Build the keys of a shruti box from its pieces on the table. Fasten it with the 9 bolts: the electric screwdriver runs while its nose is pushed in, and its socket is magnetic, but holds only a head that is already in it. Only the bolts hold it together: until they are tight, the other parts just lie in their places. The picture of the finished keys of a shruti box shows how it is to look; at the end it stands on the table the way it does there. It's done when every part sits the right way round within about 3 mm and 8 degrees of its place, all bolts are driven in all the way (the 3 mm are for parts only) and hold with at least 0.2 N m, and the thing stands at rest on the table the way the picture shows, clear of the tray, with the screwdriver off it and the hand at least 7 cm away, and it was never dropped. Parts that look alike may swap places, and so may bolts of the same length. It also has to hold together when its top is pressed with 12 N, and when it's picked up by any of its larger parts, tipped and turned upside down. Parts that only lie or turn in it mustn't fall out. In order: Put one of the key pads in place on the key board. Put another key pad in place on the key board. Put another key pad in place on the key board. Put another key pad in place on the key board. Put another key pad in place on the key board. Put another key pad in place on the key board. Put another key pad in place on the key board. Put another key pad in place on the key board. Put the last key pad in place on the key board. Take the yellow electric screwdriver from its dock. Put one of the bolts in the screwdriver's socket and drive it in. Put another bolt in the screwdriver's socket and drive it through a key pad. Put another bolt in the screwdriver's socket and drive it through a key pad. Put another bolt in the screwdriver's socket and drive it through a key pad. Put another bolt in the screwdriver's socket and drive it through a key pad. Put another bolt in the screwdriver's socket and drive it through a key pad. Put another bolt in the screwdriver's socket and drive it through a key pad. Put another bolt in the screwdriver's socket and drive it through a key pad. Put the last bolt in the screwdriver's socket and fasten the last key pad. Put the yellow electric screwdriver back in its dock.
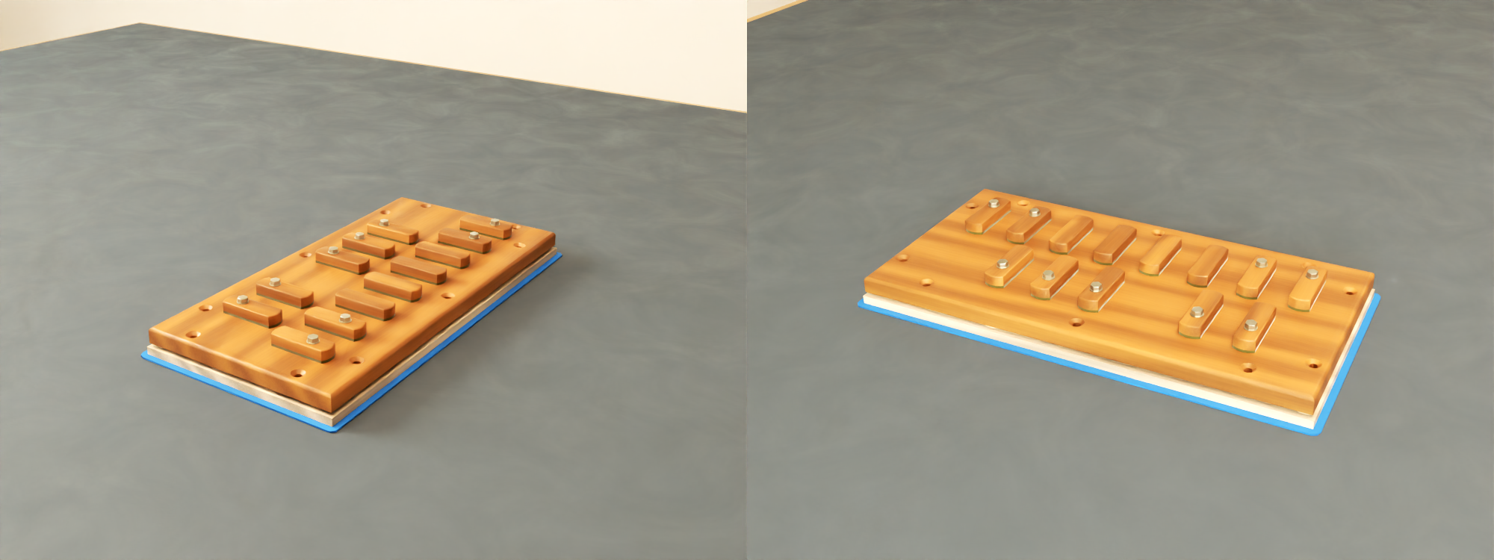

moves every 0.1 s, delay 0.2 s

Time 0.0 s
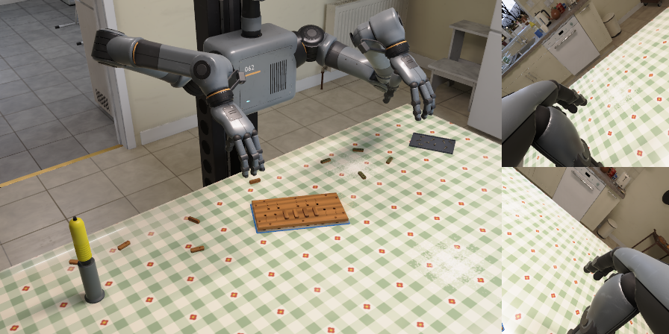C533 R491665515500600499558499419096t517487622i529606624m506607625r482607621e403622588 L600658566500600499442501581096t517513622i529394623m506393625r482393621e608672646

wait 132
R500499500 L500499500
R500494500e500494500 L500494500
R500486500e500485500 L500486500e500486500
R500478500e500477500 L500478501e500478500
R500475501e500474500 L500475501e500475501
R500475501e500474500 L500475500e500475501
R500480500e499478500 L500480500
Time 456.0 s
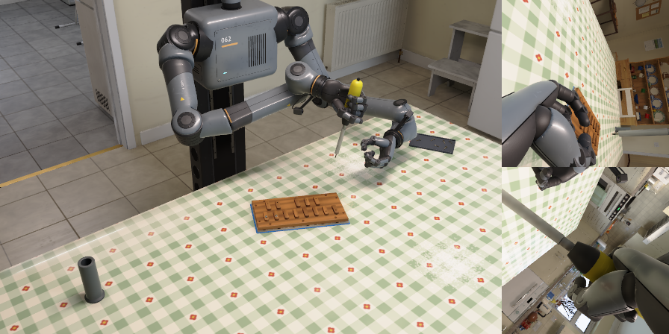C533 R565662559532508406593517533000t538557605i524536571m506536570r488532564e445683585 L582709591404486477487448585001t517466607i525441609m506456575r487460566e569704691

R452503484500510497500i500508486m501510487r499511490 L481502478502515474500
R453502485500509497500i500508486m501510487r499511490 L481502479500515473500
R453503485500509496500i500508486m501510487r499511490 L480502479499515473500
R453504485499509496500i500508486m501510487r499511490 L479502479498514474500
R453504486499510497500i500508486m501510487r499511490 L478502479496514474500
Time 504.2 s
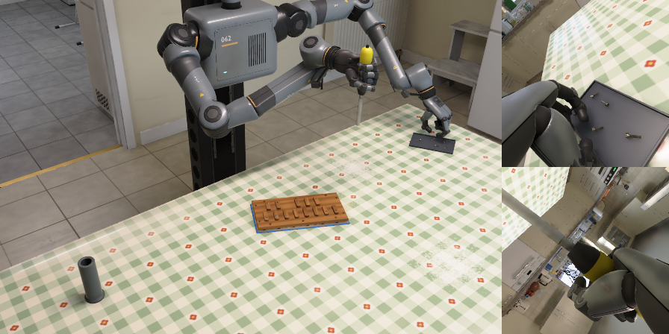C533 R576641566517503402598502517000t538558605i524536571m506536570r488532564e470679591 L660733657501600498428502569011t517473607i526435609m506456575r487460566e597640736

Ri500508486m501510487r500512490
Ri500508486m501510487r500511490
Ri500508486m501510487r500511490
Ri500508486m501510487r500511490
Ri500508486m501510487r500512490
Ri500508486m501510487r500512490
Ri500508486m501510487r500511490
Ri500508486m501510487r500511490
Ri500508486m501510487r500511490
Ri500508486m501510487r500512490
Ri500508486m501510487r500512490
Ri500508486m501510487r500511490
Ri500508486m501510487r500511490
Ri500508486m501510487r500511490
Ri500508486m501510487r500511490
Ri500508486m501510487r500512490
Ri500508486m501510487r500512490
Ri500508486m501510487r500511490
Ri500508486m501510487r500511490
Ri500508486m501510487r500511490
Ri500508486m501510487r500512490
Ri500508486m501510487r500512490
Ri500508486m501510487r500511490
Ri500508486m501510487r500511490
Ri500508486m501510487r500511490
Ri500508486m501510487r500512490
Ri500508486m501510487r500512490
Ri500508486m501510487r500511490
Ri500508486m501510487r500511490
Ri500508486m501510487r500511490
Ri500508486m501510487r500512490
Ri500508486m501510487r500512490
Ri500508486m501510487r500511490
Ri500508486m501510487r500511490
Ri500508486m501510487r500511490
Ri500508486m501510487r500512490 L499500500t500499500i500502500
Ri500508486m501510487r500512490 L498503495t500495500i499505500
Ri500508486m501510487r500511490 L496506490
Ri500508486m501510487r500511490 L496505491i499505500
Ri500508486m501510487r500511490
Ri500508486m501510487r500512490
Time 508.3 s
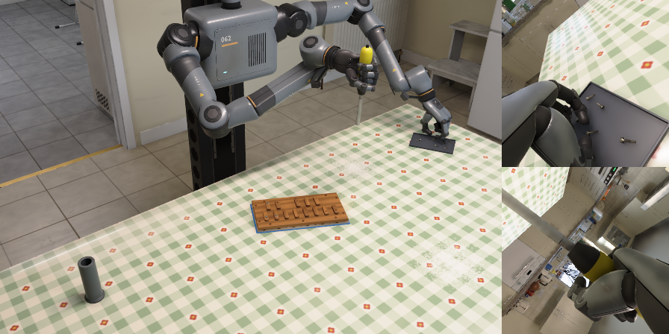C533 R576641566517504402598502517000t538558605i524536571m506536570r488532564e470679591 L659734654501600499428502569004t517468607i525440609m506456575r487460566e597643736

Ri500508486m501510487r500512490 Lt500499500
Ri500508486m501510487r500511490 Lt500498500
Ri500508486m501510487r500511490 Lt500501500
Ri500508486m501510487r500511490 L500501500t501499499i500503499m500500499
Ri500508486m501510487r500512490 L500503501t500499500i500501500m500500501
Ri500508486m501510487r500512490 L500504501i500499500m500500501
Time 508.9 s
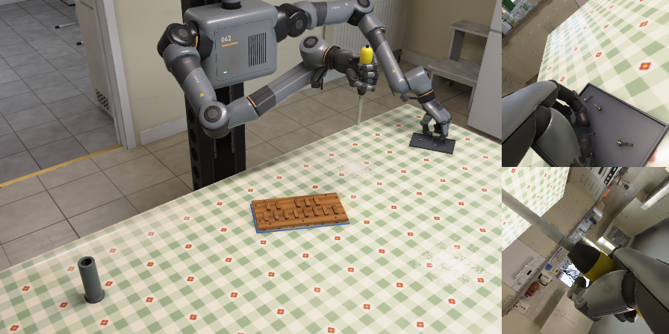C533 R576641566517503402598502517000t538558605i524536571m506536570r488532564e470679591 L659735654501600498428502569001t517467607i525442609m506456575r487460566e597644736

Ri500508486m501510487r500511490 L500504500i500499501m500500501
Ri500508486m501510487r500511490 L499504500i500499500
Ri500508486m501510487r500511490 L499504500
Ri500508486m501510487r500512490 L500505500
Ri500508486m501510487r500512490 L500505500
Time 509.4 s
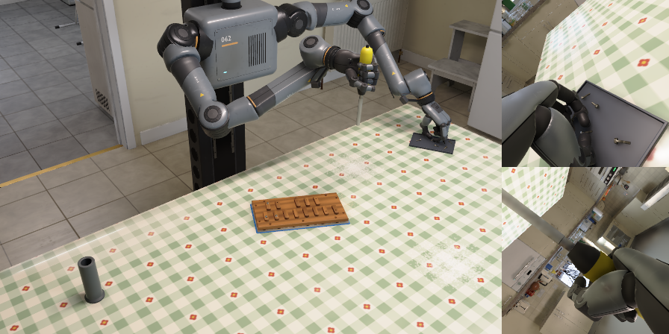C533 R576641566517504402598502517000t538558605i524536571m506536570r488532564e470679591 L659737654501600499428502569000t517466607i525442609m506456575r487460566e597646736

Ri500508486m501510487r500511490 L499499501
Ri500508486m501510487r500511490
Ri500508486m501510487r500511490
Ri500508486m501510487r500512490
Ri500508486m501510487r500512490
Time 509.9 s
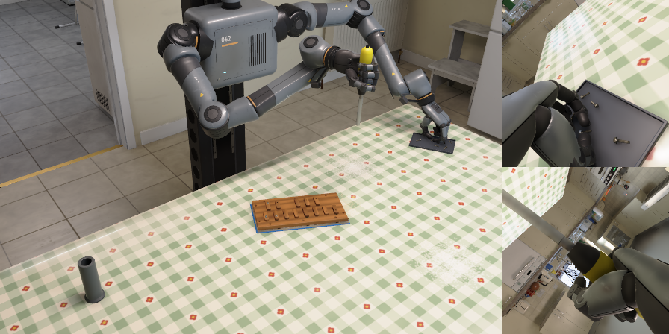C533 R576641566517504402598502517000t538558605i524536571m506536570r488532564e470679591 L659737654501600498428502569000t517465607i525442609m506456575r487460566e597646736

Ri500508486m501510487r500511490
Ri500508486m501510487r500511490
Ri500508486m501510487r500511490
Ri500508486m501510487r500512490
Ri500508486m501510487r500512490
Ri500508486m501510487r500511490
Ri500508486m501510487r500511490
Ri500508486m501510487r500511490
Ri500508486m501510487r500512490
Ri500508486m501510487r500512490
Ri500508486m501510487r500511490
Ri500508486m501510487r500511490
Ri500508486m501510487r500511490
Ri500508486m501510487r500512490 L501501500
Ri500508486m501510487r500512490 L501502500t500499500i500501500
Ri500508486m501510487r500511490 L500503500t500498499i500502499m500500499
Ri500508486m501510487r500511490 Lt501495498i500504498m500500497r500500498
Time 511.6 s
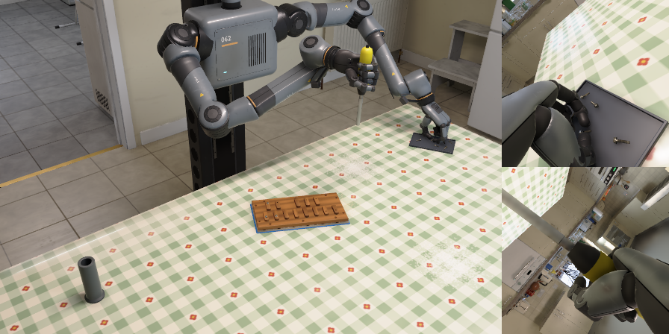C533 R576641566517503402598502517000t538558605i524536571m506536570r488532564e470679591 L659737653501600498428502569000t517465607i525442609m506456575r487460566e597647736

Ri500508486m501510487r500511490 Lt501493497i499506497r500500497
Ri500508486m501510487r500512490 Lt501494498m500500497
Ri500508486m501510487r500512490 Li500504499m500500497r500500497
Ri500508486m501510487r500511490 L499500501m500500497r500500497
Ri500508486m501510487r500511490 Lt500500501i500500501m500500497
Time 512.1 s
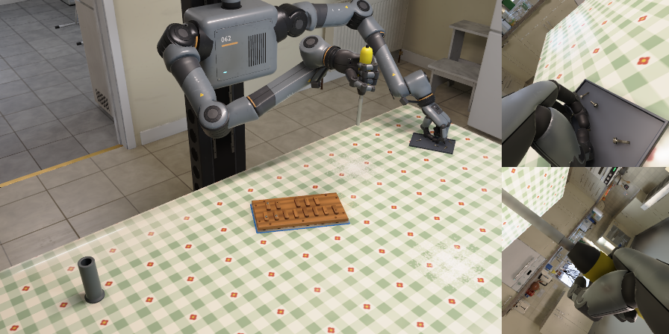C533 R576641566517503402598502517000t538558605i524536571m506536570r488532564e470679591 L659738653501600498428502569000t518460605i525447606m506456572r487460564e597647736

Ri500508486m501510487r500511490 Li500501500m500500497r500499498
Ri500508486m501510487r500512490
Ri500508486m501510487r500512490 Lt500499500m500500499
Ri500508486m501510487r500511490 L500500500
Ri500508486m501510487r500511490 L500498500m500500501r500500501
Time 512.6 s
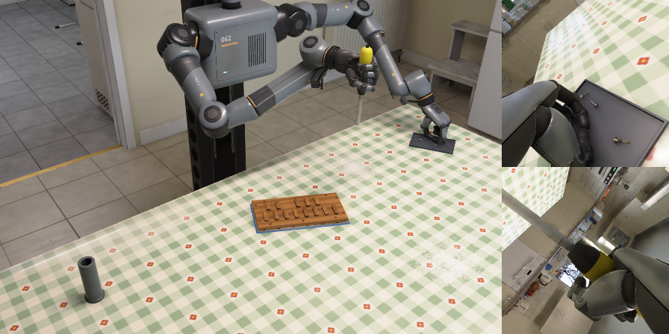C533 R576641566517503402598502517000t538558605i524536571m506536570r488532564e470679591 L659738654501600498428502569000t518460606i525447607m506456568r487459560e597647736

Ri500508486m501510487r500511490 L500495500
Ri500508486m501510487r500512490 L500492500
Ri500508486m501510487r500512490 L499491500i500502499
Ri500508486m501510487r500511490 L499490500
Ri500508486m501510486r500511490 L500489500
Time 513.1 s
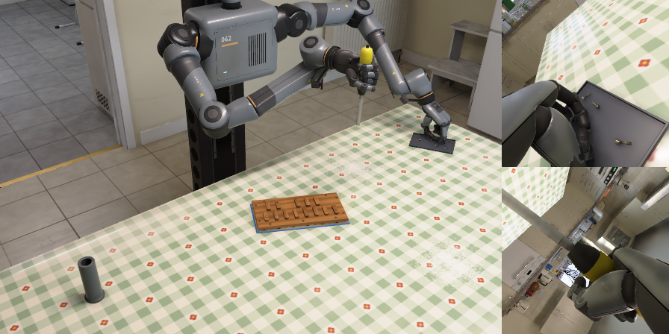C533 R576641566517503402598502517000t538558605i524536571m506536570r488532564e470679591 L659735654501600498428502569000t517460606i525447607m506456569r487459561e597644736

Ri500508486m501510486r500511490 L500489500
Ri500508486m501510487r500512490 L500492500
Ri500508486m501510487r500512490
Ri500508486m501510487r500512490
Ri500508486m501510487r500512490
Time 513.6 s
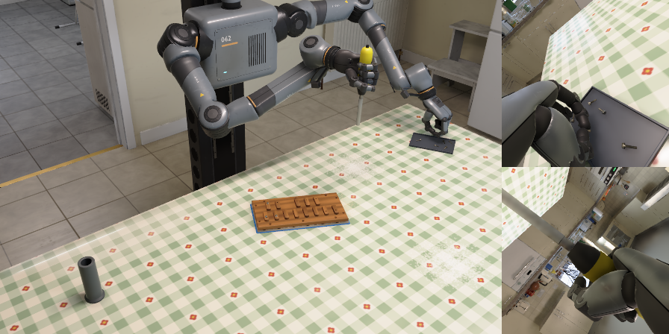C533 R576641566517503402598502517000t538558605i524536571m506535570r488532564e470679591 L659731654501600498428502569000t517460606i525447607m506456569r487459561e597640736

Ri500508486m501510487r500512490
Ri500508486m501510487r500512490
Ri500508486m501510487r500512490 Lt501499500
Ri500508486m501510487r500512490
Ri500508486m501510487r500512490
Ri500508486m501510487r500512490
Ri500508486m501510487r500512490
Ri500508486m501510487r500512490
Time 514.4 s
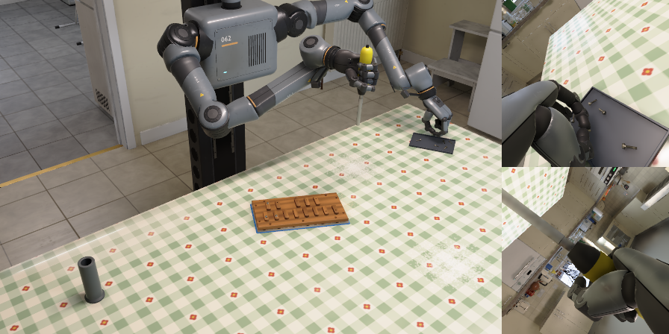C533 R576641566517503402598502517000t538558605i524536571m506536570r488532564e470679591 L659731654501600499428502569000t518460606i524447607m506456569r487459561e597640736

Ri500508486m501510487r500512490
Ri500508486m501510487r500512490
Ri500508486m501510487r500512490
Ri500508486m501510487r500512490
Ri500508486m501510487r500512490
Ri500508486m501510487r500512490
Ri500508486m501510487r500512490
Ri500508486m501510488r500512490
Ri500508486m501510488r500512490
Ri500508486m501510488r500512490
Ri500508486m501510487r500512490
Ri500508486m501510487r500512490
Ri500508486m501510487r500512490
Ri500508486m501510487r500512490
Ri500508486m501510487r500512490
Ri500508486m501510487r500512490
Ri500508486m501510488r500512490
Ri500508486m501510488r500512490 Li500502499
Ri500508486m501510487r500512490
Ri500508486m501510487r500512490
Ri500508486m501510487r500512490
Ri500508486m501510487r500512490
Ri500508486m501510487r500512490
Ri500508486m501510487r500512490
Ri500508486m501510487r500512490
Ri500508486m501510487r500512490
Ri500508486m501510487r500512490
Ri500508486m501510487r500512490
Ri500508486m501510487r500512490
Ri500508486m501510487r500512490
Ri500508486m501510487r500512490
Ri500508486m501510487r500512490
Ri500508486m501510487r500512490
Ri500508486m501510487r500512490
Ri500508486m501510487r500512490
Ri500508486m501510487r500512490
Ri500508486m501510487r500512490
Ri500508486m501510487r500512490
Ri500508486m501510487r500512490
Ri500508486m501510487r500512490
Ri500508486m501510487r500512490
Ri500508486m501510487r500512490
Ri500508486m501510487r500512490 L499499500500501500500
Ri500508486m501510487r500512490 L499494500500506500500
Ri500508486m501510487r500512490 L500490499500513500500
Ri500508486m501510487r500512490 L500492497500518500500
Ri500508486m501510487r500512490 L500497497500521500500
Ri500508486m501510487r500512490 L500500498501523500500
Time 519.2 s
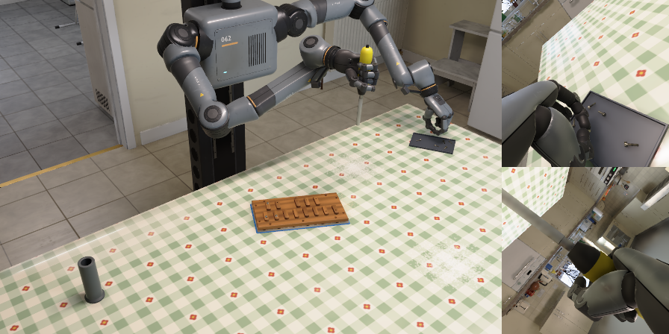C533 R576641566517503402598502517000t538558605i524536571m506536570r488532564e470679591 L659728653501600498441502581000t518460606i524447608m506456569r487459561e598636734

Ri500508486m501510487r500512490 L499501497501524500500
Ri500508486m501510487r500512490 L498502496500525501500
Ri500508486m501510487r500512490 L498502496500528501500
Ri500508486m501510487r500512490 L498502497500531500500
Ri500508486m501510487r500512490 L499502497500532500500
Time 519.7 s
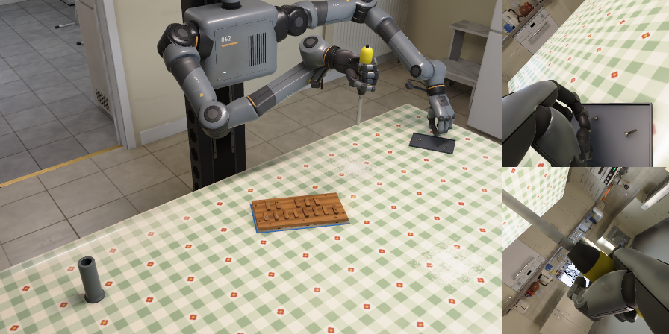C533 R576641566517504402598502518000t538558605i524536571m506536570r488532564e470679591 L660729650500600499482501598000t518460606i524447607m506456569r487459561e600643731

Ri500508486m501510487r500512490 L499502496500533500500
Ri500508486m501510487r500512490 L499502495500533500500t500499500
Ri500508486m501510487r500512490 L499502496500532500500
Ri500508486m501510487r500512490 L499504496501529500500i500503498
Ri500508486m501510487r500512490 L499509497501525500500
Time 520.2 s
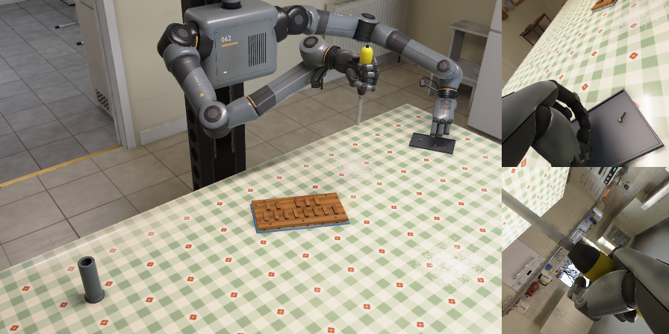C533 R576641566517504402598502517000t538558605i524536571m506536570r488532564e470679591 L660730647499600498541503591000t518460606i524447608m506456569r487459561e602658717

Ri500508486m501510487r500512490 L499512498501516500500
Ri500508486m501510487r500512490 L499514499501507500500
Ri500508486m501510487r500512490 L500510500i500501499
Ri500508486m501510487r500512490 Lt500501500i500499500
Ri500508486m501510487r500512490
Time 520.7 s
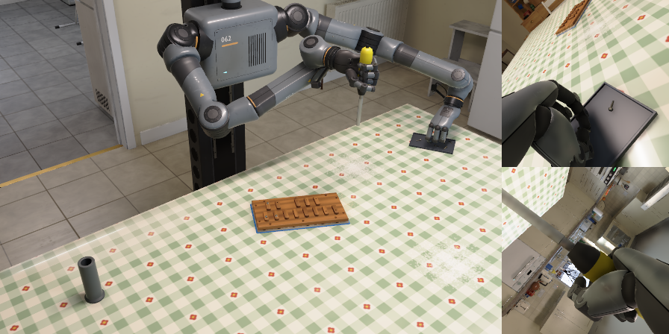C533 R576641566517504402598502517000t538558605i524536571m506536570r488532564e470679591 L659736645498600499563502578000t518460606i524447607m506456569r487459561e603663703

Ri500508486m501510487r500512490 Lt500502500i500498500
Ri500508486m501510487r500512490 Lt500503500i500497500
Ri500508486m501510487r500512490 Lt500505501i501495501m500500502r500501502
Ri500508486m501510487r500512490 Lt500505501i501495501m500500504r500501504
Ri500508486m501510487r500512490 Lt500504501m500500505r500501504
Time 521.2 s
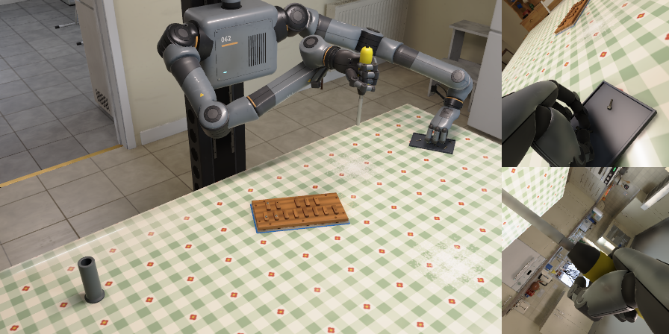C533 R576641566517503402598502517000t538558605i524536571m506536570r488532564e470679591 L659736645498600499563502578000t518463606i525444608m506456569r487459561e603663703

Ri500508486m501510487r500512490 Lt500503501m500500504r500500503
Ri500508486m501510487r500512490 Lr500500502
Ri500508486m501510487r500512490 L500498500
Ri500508486m501510487r500512490 L500495501m500500501
Ri500508486m501510487r500512490 L500492501
Ri500508486m501510487r500512490 L500490501
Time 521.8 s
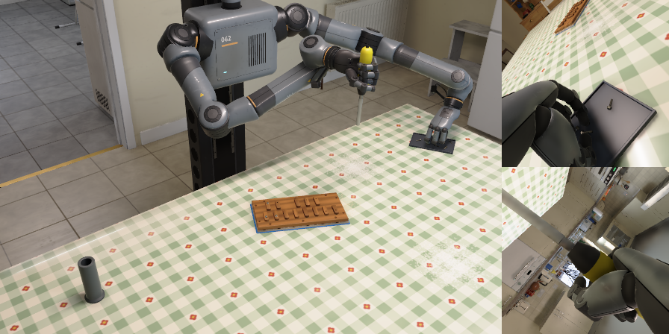C533 R576641566517503402598502517000t538558605i524536571m506536570r488532564e470679591 L659736645498600499563502578002t517467608i525441608m506456574r487460566e603663704

Ri500508486m501510487r500512490 L500492500
Ri500508486m501510487r500512490 L500496500
Ri500508486m501510487r500512490
Ri500508486m501510487r500512490 L500499500
Ri500508486m501510487r500512490
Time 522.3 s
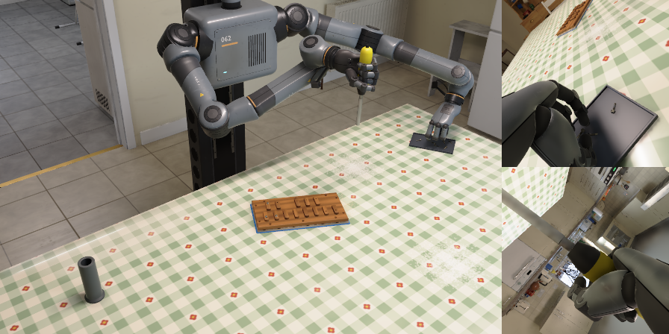C533 R576641566517503402598502517000t538558605i524536571m506536570r488532564e470679591 L660733645498600499563502578003t517468608i525441608m506456575r487460566e603662705

Ri500508486m501510487r500512490
Ri500508486m501510487r500512490
Ri500508486m501510487r500512490
Ri500508486m501510487r500512490
Ri500508486m501510487r500512490
Ri500508486m501510487r500512490
Ri500508486m501510487r500512490
Ri500508486m501510487r500512490
Ri500508486m501510487r500512490
Ri500508486m501510487r500512490
Ri500508486m501510487r500512490
Ri500508486m501510487r500512490
Ri500508486m501510487r500512490
Ri500508486m501510487r500512490
Ri500508486m501510487r500512490
Ri500508486m501510487r500512490
Ri500508486m501510487r500512490
Ri500508486m501510487r500512490
Ri500508486m501510487r500512490
Ri500508486m501510487r500512490
Ri500508486m501510487r500512490
Ri500508486m501510487r500512490
Ri500508486m501510487r500512490
Ri500508486m501510487r500512490
Ri500508486m501510487r500512490
Ri500508486m501510487r500512490
Ri500508486m501510487r500512490
Ri500508486m501510487r500512490
Ri500508486m501510487r500512490
Ri500508486m501510487r500512490
Ri500508486m501510487r500512490
Ri500508486m501510487r500512490
Ri500508486m501510487r500512490
Ri500508486m501510487r500512490
Ri500508486m501510487r500512490
Ri500508486m501510487r500512490 L500496500500499500500
Ri500508486m501510487r500512490 L502484499500496500500
Ri500508486m501510487r500512490 L506474497500490500500e503485514
Ri500508486m501510487r500512490 L512474495500480500500
Ri500508486m501510487r500512490 L518479494500472500500t500499500
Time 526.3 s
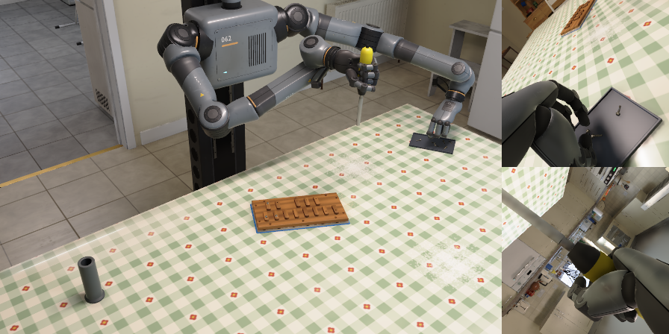C533 R576641566517503402598502517000t538558605i524536571m506536570r488532564e471680590 L661727645498600499557502582003t517468608i525441608m506456575r487460566e604658708

Ri500508486m501510487r500512490 L521482493500468500500
Ri500508486m501510487r500512490 L521485492500468500500
Ri500508486m501510487r500512490 L521486492499468499500
Ri500508486m501510487r500512490 L521486493499468499500
Ri500508486m501510487r500512490 L520487493500468499500t500497499i500502499m500500499r500500499
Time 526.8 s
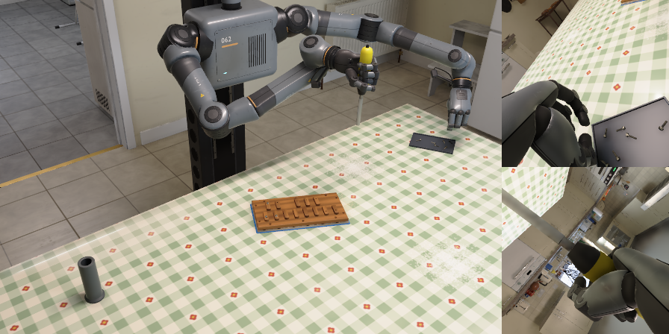C533 R576641566517503402598502517000t538558605i524536571m506536570r488532564e471680590 L672717642499600499504501600002t517467608i525440608m506456575r487460566e604652716

Ri500508486m501510487r500512490 L518489493500468499500t501495498i500505498m500500497r500500497
Ri500508486m501510487r500512490 L514491494500468499500t500501500i500500501m500500499r500500499
Ri500508486m501510487r500512490 L510493496500468499500t500501500i500499501m500500501r500500501
Ri500508486m501510487r500512490 L506495498500468499500t499502501
Ri500508486m501510487r500512490 L502497499500468499500
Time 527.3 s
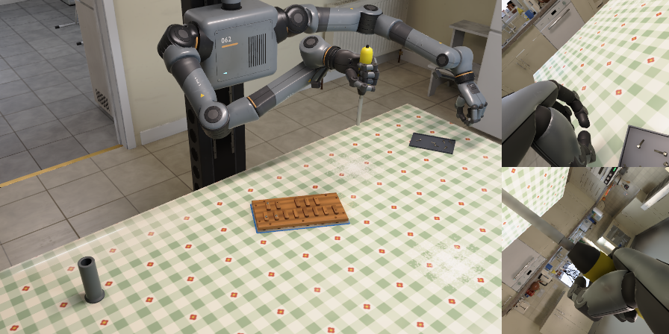C533 R576641566517503402598502517000t538558605i524536571m506536570r488532564e471680590 L680712640499600499447501585000t518465607i525442609m506456574r487460565e604646720

Ri500508486m501510487r500512490 L499500501500469499500r500500501
Ri500508486m501510487r500512490 L495503503500468499500
Ri500508486m501510487r500512490 L491504504499468499500e499499502
Ri500508486m501510487r500512490e499498500 L487507506499468500500
Ri500508486m501510487r500512490 L484509508500468500500
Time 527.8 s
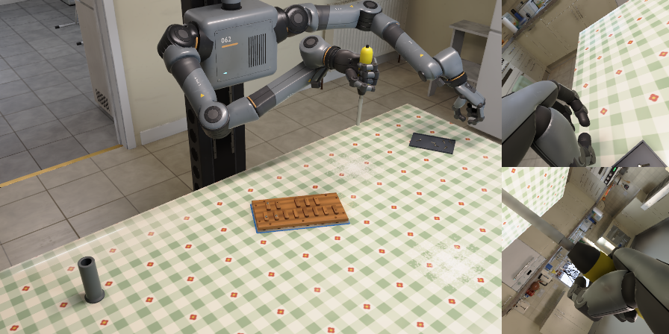C533 R576641566517504402598502517000t538558605i524536571m506536570r488532564e470679591 L677712641501600499409501541000t517466607i525441609m506456575r487460567e603644722

Ri500508486m501510487r500512490 L481513509500468500500e501509496
Ri500508486m501510487r500512490 L480512509500468500500
Ri500508486m501510487r500512490 L477514510500468500500
Ri500508486m501510487r500512490 L475514510501468500500
Ri500508486m501510487r500512490 L476514510501468501500
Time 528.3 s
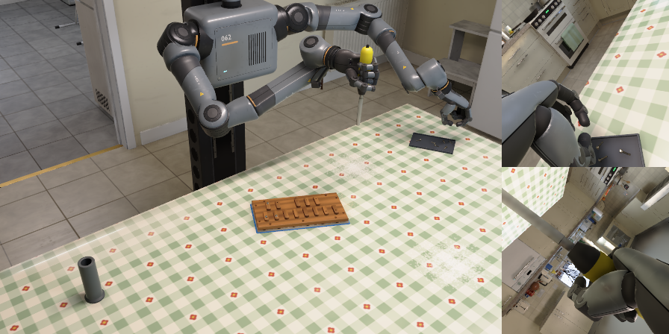C533 R576641566517504402598502517000t538558605i524536571m506536570r488532564e470679591 L666719645502600499402502483000t517466607i525441609m506456575r487460567e603649721

Ri500508486m501510487r500512490 L476517510500468501500
Ri500508486m501510487r500512490 L479520509500471501500e500518487
Ri500508486m501510487r500512490 L486525506501481501500
Ri500508486m501510487r500512490 L494524502501491501500
Ri500508486m501510487r500512490 L497515500
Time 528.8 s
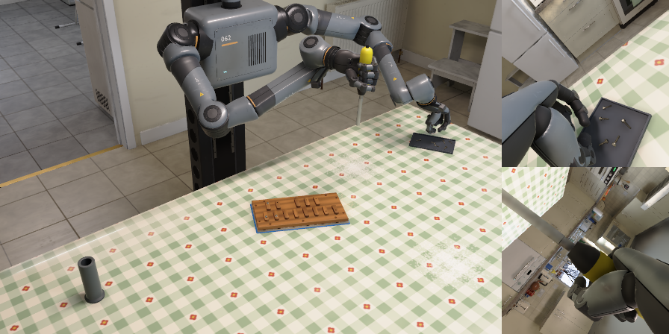C533 R576641566517503402598502517000t538558605i524536571m506536570r488532564e470679590 L655729649502600500423501437000t517466607i525441609m506456575r487460567e603659715

Ri500508486m501510487r500512490
Ri500508486m501510487r500512490
Ri500508486m501510487r500512490
Ri500508486m501510487r500512490
Ri500508486m501510487r500512490
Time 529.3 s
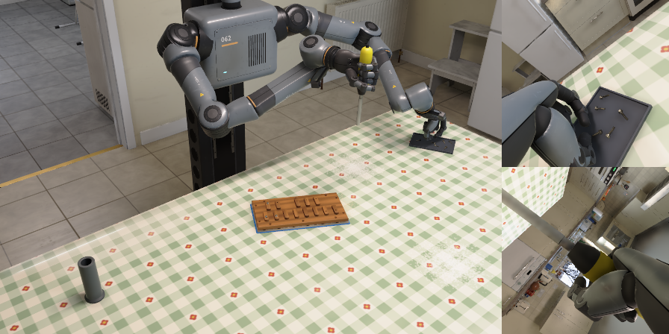C533 R576641566517503402598502517000t538558605i524536571m506536570r488532564e470679590 L654732649501600501424501435000t517466607i525441609m506456575r487460567e602661714

Ri500508486m501510487r500512490
Ri500508486m501510487r500512490
Ri500508486m501510487r500512490
Ri500508486m501510487r500512490
Ri500508486m501510487r500512490
Ri500508486m501510487r500512490
Ri500508486m501510487r500512490
Ri500508486m501510487r500512490
Ri500508486m501510487r500512490
Ri500508486m501510487r500512490
Ri500508486m501510487r500512490
Ri500508486m501510487r500512490
Ri500508486m501510487r500512490
Ri500508486m501510487r500512490
Ri500508486m501510487r500512490
Ri500508486m501510487r500512490
Ri500508486m501510487r500512490
Ri500508486m501510487r500512490
Ri500508486m501510487r500512490
Ri500508486m501510487r500512490
Ri500508486m501510487r500512490
Ri500508486m501510487r500512490
Ri500508486m501510487r500512490
Ri500508486m501510487r500512490
Ri500508486m501510487r500512490
Ri500508486m501510487r500512490
Ri500508486m501510487r500512490
Ri500508486m501510487r500512490
Ri500508486m501510487r500512490
Ri500508486m501510487r500512490
Ri500508486m501510487r500512490
Ri500508486m501510487r500512490
Ri500508486m501510487r500512490
Ri500508486m501510487r500512490
Ri500508486m501510487r500512490
Ri500508486m501510487r500512490 L500501500
Ri500508486m501510487r500512490 L501503500
Ri500508486m501510487r500512490 L501505500
Ri500508486m501510487r500512490 L500505500
Ri500508486m501510487r500512490 L500505500
Ri500508486m501510487r500512490 L500505500
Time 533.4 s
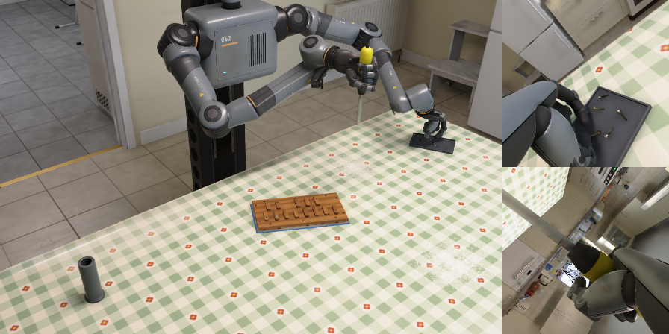C533 R576641566517503402598502517000t538558605i524536571m506536570r488532564e470679590 L655734649501600501424501435000t517466607i525441609m506456575r487460567e602662713

Ri500508486m501510487r500512490 L500505500
Ri500508486m501510487r500512490 L500505501
Ri500508486m501510487r500512490 L500505501
Ri500508486m501510487r500512490 L499505500
Ri500508486m501510487r500512490 L499499500
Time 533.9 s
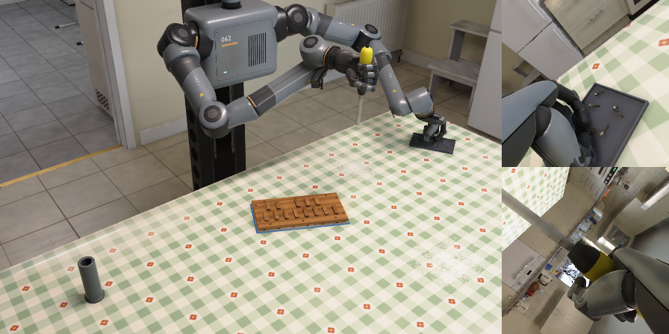C533 R576641566517504402598502517000t538558605i524536571m506536570r488532564e470679590 L655737649501600501424501435000t517466607i525441609m506456575r487460567e602663712

Ri500508486m501510487r500512490
Ri500508486m501510487r500512490
Ri500508486m501510487r500512490
Ri500508486m501510487r500512490
Ri500508486m501510487r500512490
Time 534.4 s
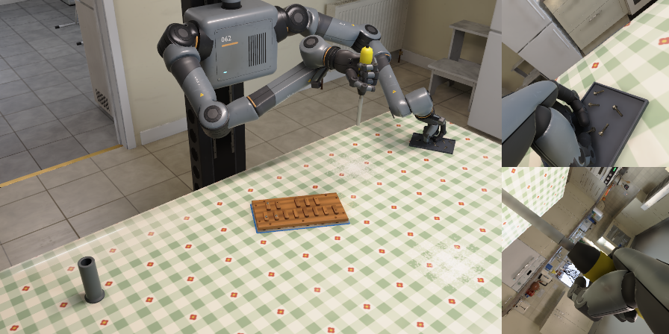C533 R576641566517503402598502517000t538558605i524536571m506536570r488532564e470679590 L655737649501600501424501435000t517465607i525441609m506456575r487460567e602663713

Ri500508486m501510487r500512490
Ri500508486m501510487r500512490
Ri500508486m501510487r500512490
Ri500508486m501510487r500512490
Ri500508486m501510487r500512490
Ri500508486m501510487r500512490
Ri500508486m501510487r500512490
Ri500508486m501510487r500512490
Ri500508486m501510487r500512490
Ri500508486m501510487r500512490
Ri500508486m501510487r500512490
Ri500508487m501510487r500512490
Ri500508487m501510487r500512490 L500500500
Ri500508486m501510487r500512490 L500502500
Ri500508486m501510487r500512490 L500503500
Ri500508486m501510487r500512490
Ri500508486m501510487r500512490
Ri500508486m501510487r500512490 Lt501499501i500502501
Ri500508486m501510487r500512490 Lt501498499i500502499m500500499r500500499
Ri500508486m501510487r500512490 Lt501495498i500505498m500500497r500500497
Ri500508486m501510487r500512490 Lt501493497i500506497
Ri500508486m501510487r500512490 Lm500500497r500500497
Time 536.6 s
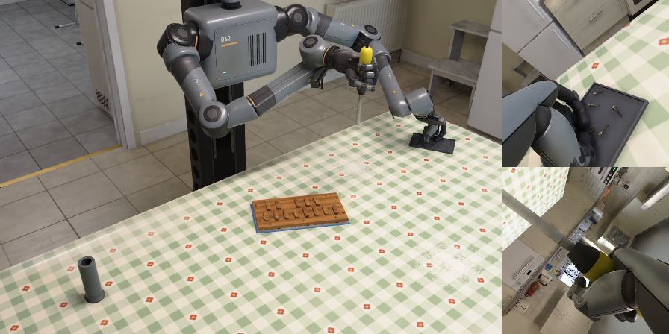C533 R576641566517503402598502517000t538558605i524537571m506536570r488532564e470679590 L655737649501600500424501435000t518464607i525443608m506456574r487460566e602664712

Ri500508486m501510487r500512490 Lt501496499i500504499m500500497r500500497
Ri500507486m501510487r500512490 Li500503499m500500497r500500497
Ri500507486m501510487r500512490 Lt500500501i500501500m500500497r500500497
Ri500507486m501510487r500512490 Lm500500497r500499498
Ri500508486m501510487r500512490
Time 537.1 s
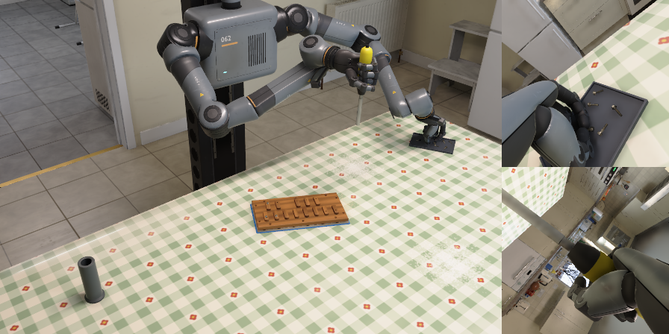C533 R576641566517503402598502517000t538558605i524537571m506536570r488532564e470679590 L655738649501600501424501435000t518459605i525447607m506456569r487460561e601664712

Ri500507486m501510487r500512490 Lm500500499r500499500
Ri500507486m501510487r500511490 L499500500m500500501
Ri500507486m501510487r500511490 L499499500r500500501
Ri500507486m501510487r500512490 L500496501t500499500
Ri500507486m501510487r500512490 L500493501
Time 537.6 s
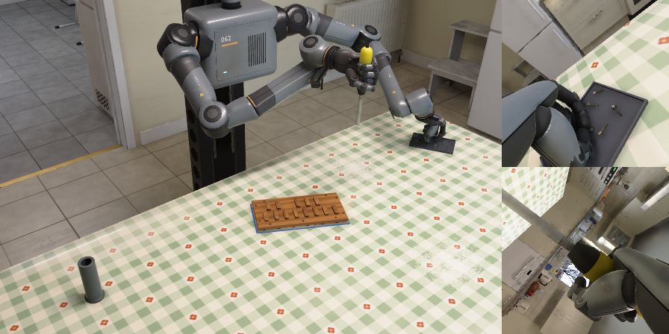C533 R576641566517503402598502517000t538558605i524537571m506536570r488532564e470679590 L655737649501600501424501435000t518460606i525447607m506456568r487459560e602664712

Ri500507486m501510487r500512490 L499491501
Ri500507486m501510487r500511490 L499490501i500502499
Ri500507486m501510487r500511490 L500489501
Ri500507486m501510487r500511490 L501489500
Ri500507486m501510487r500512490 L500491500
